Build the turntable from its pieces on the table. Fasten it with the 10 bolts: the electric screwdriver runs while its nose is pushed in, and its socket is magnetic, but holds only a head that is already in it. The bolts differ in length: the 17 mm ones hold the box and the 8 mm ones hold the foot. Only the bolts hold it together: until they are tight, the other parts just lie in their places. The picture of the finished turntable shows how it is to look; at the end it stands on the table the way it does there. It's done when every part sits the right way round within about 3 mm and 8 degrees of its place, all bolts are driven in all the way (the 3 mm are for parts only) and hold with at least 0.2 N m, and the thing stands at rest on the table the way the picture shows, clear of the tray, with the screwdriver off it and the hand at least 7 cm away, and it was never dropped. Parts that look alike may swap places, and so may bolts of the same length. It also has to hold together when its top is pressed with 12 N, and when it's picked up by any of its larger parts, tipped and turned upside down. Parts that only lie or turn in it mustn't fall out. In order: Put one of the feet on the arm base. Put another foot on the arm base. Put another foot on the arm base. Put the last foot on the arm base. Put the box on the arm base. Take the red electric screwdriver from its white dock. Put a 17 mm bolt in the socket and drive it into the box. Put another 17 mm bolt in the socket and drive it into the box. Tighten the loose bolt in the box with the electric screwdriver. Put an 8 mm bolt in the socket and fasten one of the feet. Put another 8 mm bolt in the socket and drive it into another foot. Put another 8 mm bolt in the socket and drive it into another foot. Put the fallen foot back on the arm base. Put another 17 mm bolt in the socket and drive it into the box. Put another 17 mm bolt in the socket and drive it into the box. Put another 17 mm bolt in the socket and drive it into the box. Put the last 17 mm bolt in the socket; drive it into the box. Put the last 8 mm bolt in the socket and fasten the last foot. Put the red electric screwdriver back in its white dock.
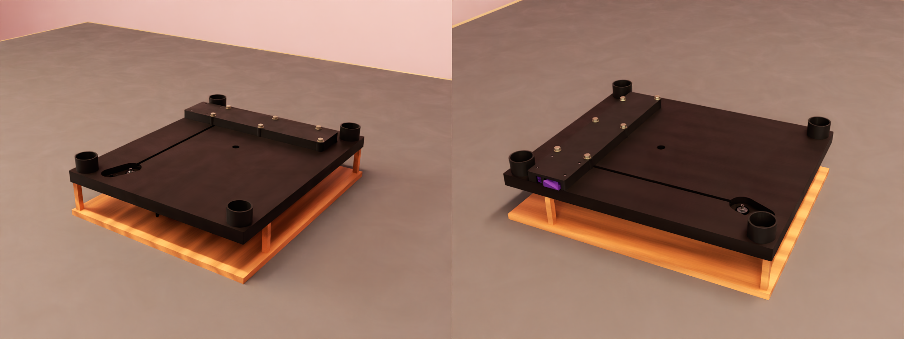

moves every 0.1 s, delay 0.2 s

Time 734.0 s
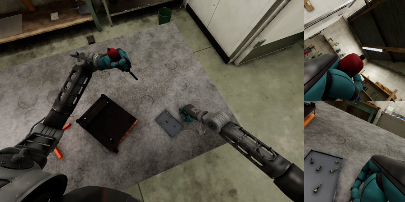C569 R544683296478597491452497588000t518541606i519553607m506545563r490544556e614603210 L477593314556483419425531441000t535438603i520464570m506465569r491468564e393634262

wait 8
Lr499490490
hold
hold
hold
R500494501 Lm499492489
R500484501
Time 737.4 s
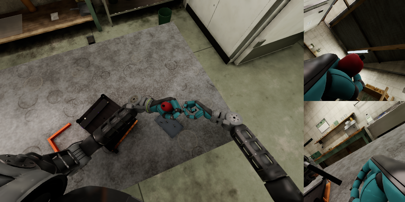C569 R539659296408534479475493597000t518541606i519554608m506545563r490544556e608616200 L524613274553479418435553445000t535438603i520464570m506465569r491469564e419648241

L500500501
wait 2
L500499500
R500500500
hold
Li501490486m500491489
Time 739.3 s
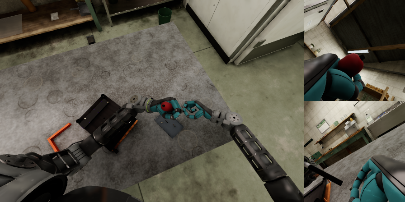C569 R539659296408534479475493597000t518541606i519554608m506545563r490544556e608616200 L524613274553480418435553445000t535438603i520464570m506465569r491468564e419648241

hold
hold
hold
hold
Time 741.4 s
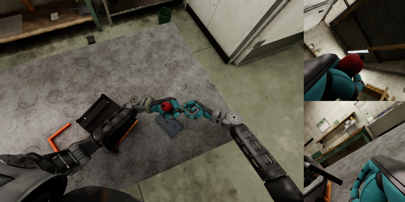C569 R539659295409534476473495596000t518541606i519553607m506545563r490544556e608616201 L524613274553480418435553445000t535438603i520464570m505465569r490469564e419648241

R499498502491486498500
R499499502491486498500
R498499501491486498500
R498499501491486499500 Lm501492489
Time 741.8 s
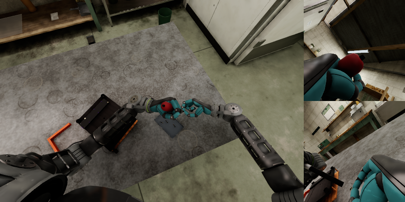C569 R539658295415532457457506590000t518541606i519553607m506545563r490544556e607614210 L524613274553480418435553445000t535438603i520464570m505465569r491469564e419648241

R499499501491486499500
R499499501491486498500
R498498501491486498500
R498499500490485498500e481492531
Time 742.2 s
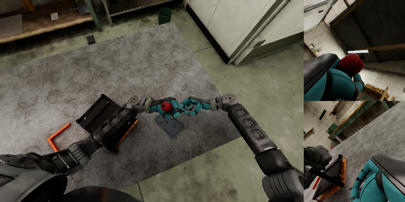C569 R539658295427526437440519577000t518541606i519553607m506545563r490544556e602613222 L524613274553480418435553445000t535438603i520464570m506465569r491469564e419648241

R499500499491487498500t500506496
R499499500494490499500
R499499500496494500500
hold
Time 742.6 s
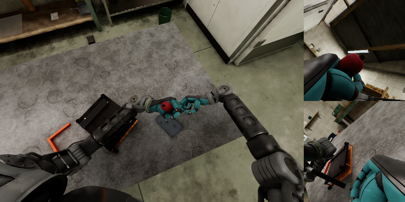C569 R539656294441518421427530561000t518541606i519553607m506545563r490544556e594609234 L524612275553480417435553445000t535438603i520464570m506465569r491469564e419648241

R500500500500499500500 Lm500492489
R501500500 Lr499490491
hold
Li501490487
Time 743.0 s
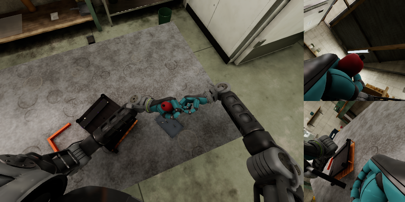C569 R539656294445516418424531557000t518541606i519553607m506545563r490544556e591609237 L524612274553480418435553445000t535438603i520464570m506465569r491469564e419648242

hold
hold
hold
hold
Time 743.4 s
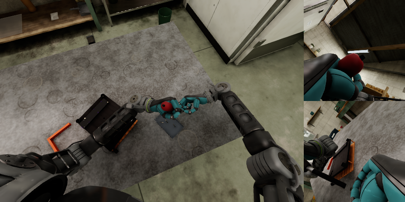C569 R539656294445516418424531557000t518541605i519554607m506545563r490544556e591609237 L524612274553480418435553445000t535438603i520464570m506465569r491469564e419648242

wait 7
Li502490486
hold
Lm499492489r499489492
hold
hold
hold
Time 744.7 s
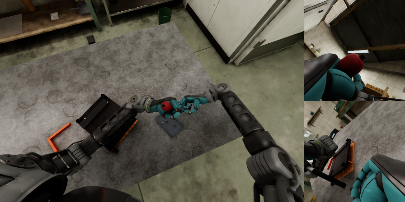C569 R539656294445516418424531557000t518541605i519554607m506545563r490544556e591609237 L524612274553480418435553445000t535438603i520464570m505465569r491468564e419648242

hold
Lm500492489r499490491
hold
R499497500500500499500
R499493501 Lm501492489
R499493501
hold
R499499500
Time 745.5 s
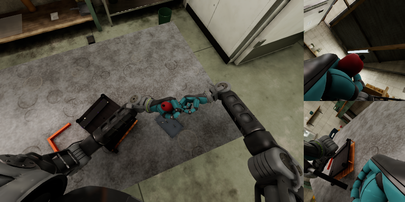C569 R539655294445516418424532557000t518541605i519554607m506545563r490544556e592608237 L524612274553480418435553445000t535438603i520464570m505465569r491468564e419648242

R499499500 Li501490486
hold
R500499501
R499498500
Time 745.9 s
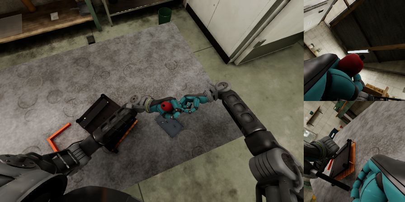C569 R538654294445516418424532557000t518541605i519554607m506545563r490544556e592608237 L524612274553480418435553445000t535438603i520464570m506465569r491468564e419648242

hold
R499499500
hold
R500499500 Lr499490490
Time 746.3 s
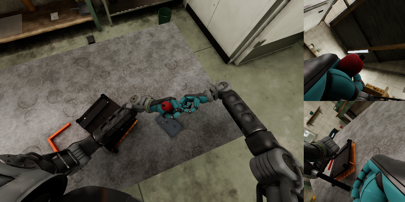C569 R538653294445516418424532557000t518541605i519554607m506545563r490544556e592608237 L524612274553480418435553445000t535438603i520464570m506465569r491468564e419648242

Lm500492488
R500500500 Li502490486
R498500501t502506496
R499500501 Lr499490491
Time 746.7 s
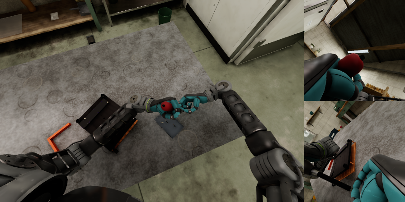C569 R538653294445516418424532557000t517541605i519554607m506545563r490544556e592608237 L524612274553480418435553445000t535438603i520464570m506465569r491469564e419648242

R501499500
R501500499
R499501500
R499500500
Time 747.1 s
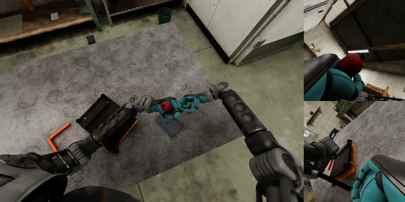C569 R538653294445516418424531557000t518541605i519554607m506545563r490544556e592608237 L524612274553480418435553445000t535438603i520464570m506465569r491469564e419648242

R500499499
R500500499 Lm500491489
R498501500
R498500500
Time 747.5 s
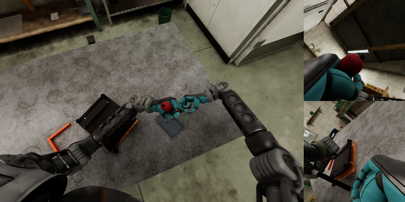C569 R538653294445516418424531557000t518541605i519554607m506545563r490544556e592608237 L524612274553480418435553445000t535438603i520464570m506465569r491469564e419648242

R500499499
hold
R501500499
hold
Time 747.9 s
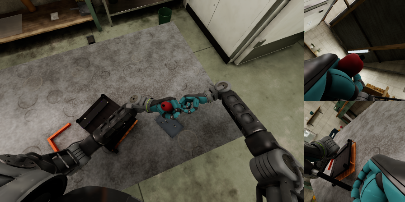C569 R538653294445516418424531557000t518541605i519554607m506545563r490544556e592608236 L524612274553480418435553445000t535438603i520464570m506465569r491469564e419648242

hold
R500500500
Li501490486
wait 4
R500500500501502500500
R500500501504507501500
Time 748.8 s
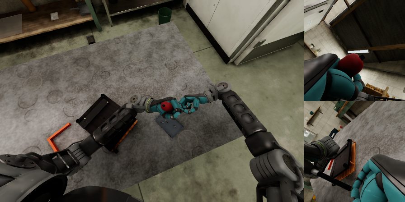C569 R538653293445516418424532557000t518541605i519554607m506545563r490544556e593608236 L524612274553480418435553445000t535438603i520464570m505465569r491469564e419648241

R501500500507511502500 Lr499489492
R502499499508512503500e519502475
R502499499507513503500
R501499500507513502500
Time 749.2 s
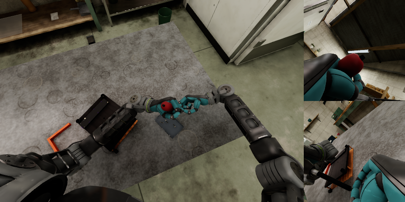C569 R538654294436521426431526567000t518541605i519554607m506545563r490544556e597610231 L524612274553480418435552445000t535438603i520464570m505465569r491468564e419648241

R500500499508513502500
R500500499508513503500
R501500499507513503500 Li502490486r499490491
R501500499507513502500
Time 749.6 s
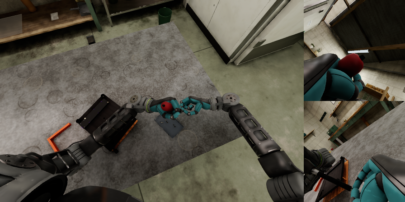C569 R537654294422526442444515582000t518541605i519554607m506545563r490544556e604611220 L524613275553480418435553445000t535438603i520464570m505465569r491468564e419648241

R501500500507512502500
R501500500507512503500
R500500500508513503500
R500500499508513503500
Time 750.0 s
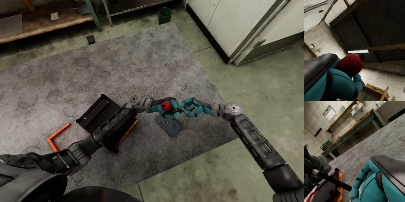C569 R537654295413528460460504591000t519541605i519554607m506545563r490544556e607614210 L524613275553480418435553445000t535438603i520464570m505465569r491468564e419648241

R500500498507513503500e498512474
R500500499507513502500
R500500499507512502500e491516474
R500500499508512503500 Lr500490491
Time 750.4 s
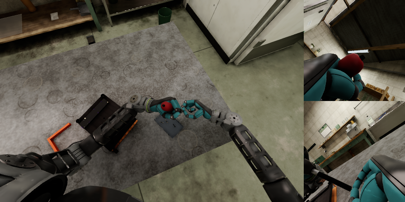C569 R537654295406528481478492597000t519541605i519554607m506545563r490544556e608618199 L524613275553480418435553445000t535438603i520464570m505465569r491468564e419648242

R499501499508512503500e483521474
R499500499507513503500
R500500499507513503500
R500500499508512503500e475520476
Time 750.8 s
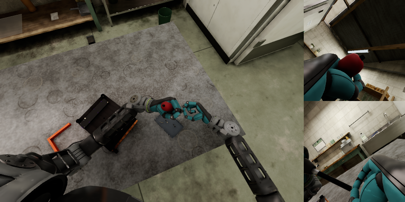C569 R537654295403525502496480598000t519541605i519554607m506545563r490544556e603625188 L524613275553480418435553445000t535438603i520464570m505465569r491468564e419648242

R500500499508512503500 Lr499490491
R498500499507513503500e467521477
R499500499506511502500
R500500499504506501500e479512489
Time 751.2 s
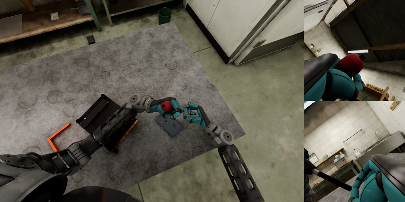C569 R537654296405520522515469594000t519541605i519554607m506545563r490544556e593633178 L524613274553480418435553445000t535438603i520464570m505465569r491468564e419648242

hold
hold
hold
hold
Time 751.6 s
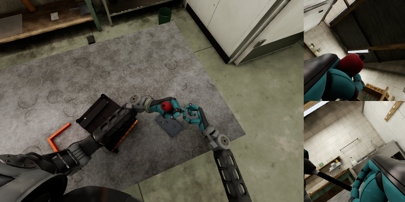C569 R537653296406517531523465591000t518541605i519554607m506545563r490544556e584638172 L524613274553480418435553445000t535438603i520464570m505465569r491468564e419648242

hold
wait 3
R500500501499499500500
R499500501497495499500
R500499502494490498500 Li501490485
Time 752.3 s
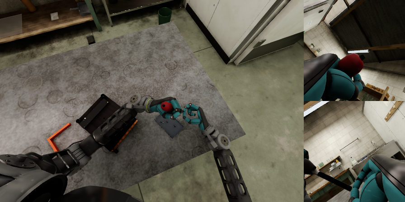C569 R537653296406517530523466591000t518541605i519554607m506545563r490544556e585638172 L524613274553480418435553445000t535438603i520464570m505465569r491468564e419648242

R501499502493488497500
R501500501492487497500
R500501501492487498500 Lr499490491
R499500501493488498500
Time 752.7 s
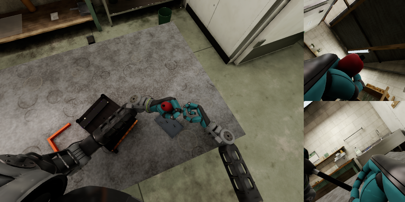C569 R537654296404522515509473596000t518541605i519554607m506545563r490544556e592634178 L524613275553480418435553445000t535438603i520464570m505465569r491468564e419648241

R500499501493488497500
R500499501492487497500
R500499501492487497500
R499499502493487497500
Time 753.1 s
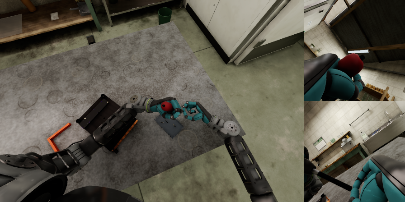C569 R537654295404526494490484598000t518541605i519553607m506545563r490544556e599629187 L524613274553480418435552445000t535438603i520464570m505465569r491469564e419648241

R499500502493488497500 Li502490486
R500500502492488498500
R500500502492487498500
R499500502493487497500
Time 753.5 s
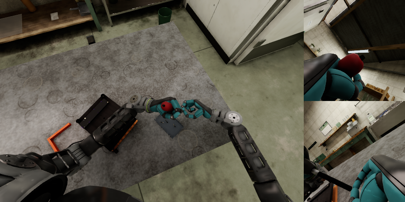C569 R537654295408528474471496596000t518541605i519553607m506545563r490544556e602625197 L524613275553480418435553445000t535438603i520464570m505465569r491469564e419648241

R499500502493487497500i501496499
R500500501493488497500
R500500501493488497500
R500500501493487497500
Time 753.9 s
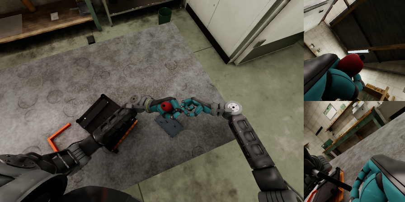C569 R537654295416527453454508588000t519541606i519553608m506545563r490544556e601622208 L524613275553480418435553445000t535438603i520464570m505465569r491469564e419648241

R499500501492487498500
R499500501492487498500
R499501501493487498500
R499501501493488497500e487489528
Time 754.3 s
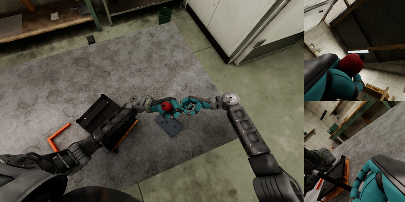C569 R537654294427523436439519577000t519541606i520553608m506545563r490544556e598620219 L524613274553480418435553445000t535438603i520464570m505465569r491469564e419648241

R499501501493488497500
R500500501493488497500
R500500501496492498500
R500499500
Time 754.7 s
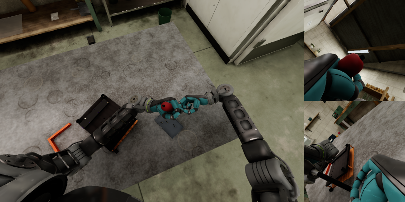C569 R538654294441518421427529562000t519541606i520553608m506545563r490544556e592616230 L524613275553480418435553445000t535438603i520464570m505465569r491469564e419648241

R500499499
hold
hold
Lr498489492
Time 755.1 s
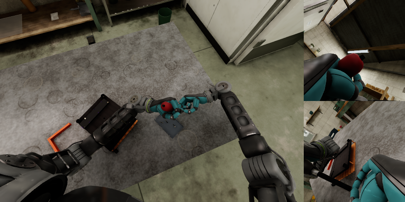C569 R538654294445517418425532558000t519541606i520553608m506545563r490544556e589615234 L524613274553480418435553445000t535438603i520464570m505465569r491469564e419648241

hold
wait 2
Lr499490491
R500500501
R501501501
